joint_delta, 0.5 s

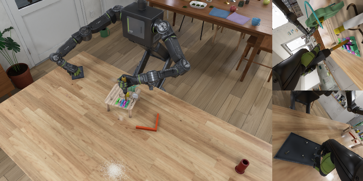R joints 78 18 -112 13 -41 100 45, 545 -272 775, 0 0 -100, -61 79 0, 1, tips 18 35 107, 18 59 108, 6 43 74, -10 40 66, -22 39 59. L joints 46 52 -29 86 110 -51 -131, 623 261 990, 92 -23 -30, 27 96 8, 0, tips 64 -96 79, 21 -32 74, 5 -28 61, -11 -28 56, -27 -36 66. Torso joints 358. Base. Camera 1253 895 1890, -55 -43 -71, -60 80 -2

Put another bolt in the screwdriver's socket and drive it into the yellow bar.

R515558499622498449536500t500500500i500500500m500500500r500500500l500500500 L493498503498503501487500t499500501i499499497m500499498r500499497l500500498 B500500500
